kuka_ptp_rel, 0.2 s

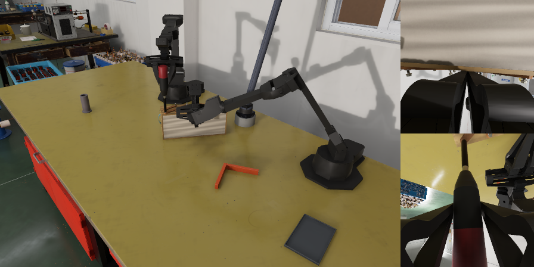R joints 47 -8 104 1 35 -1, 380 -126 266, 51 55 -66, -74 67 0, 36. L joints 49 38 77 78 71 -111, 276 -64 135, -56 -77 -31, 81 -59 -1, 0. Camera 1002 781 664, -58 -64 -50, -74 67 1

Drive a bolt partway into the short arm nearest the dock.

R: GRIP(26.0)
